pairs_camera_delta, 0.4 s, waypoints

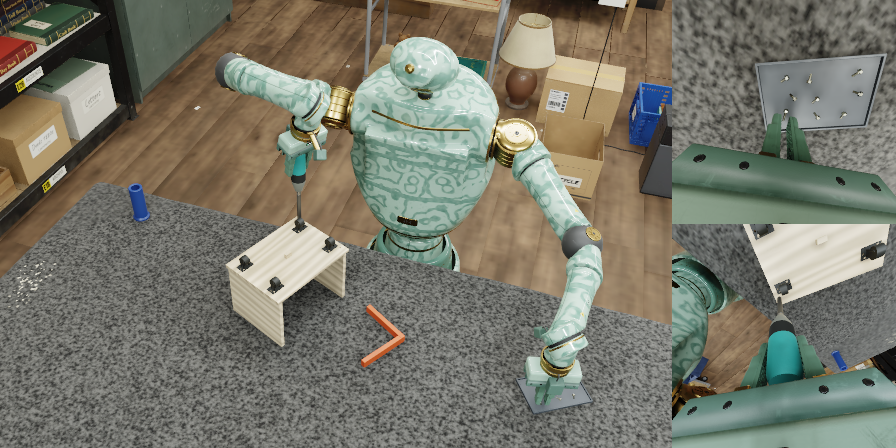R -96 -138 1640, -18 59 78, -76 42 -49, 37. L 469 395 1530, -1 75 66, 100 6 -4, 9. Base. Camera 2087, 2 -75 -66

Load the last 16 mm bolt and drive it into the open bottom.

R: position x=+0 y=+8 z=+8 rotation rx=-0.1 ry=+0.1 rz=-0.1 grip=-37 | L: position x=+0 y=+7 z=+5 rotation rx=-0.1 ry=+0.4 rz=+0.6 grip=+1 | base forward=+0 left=+0 turn_left=+0.0
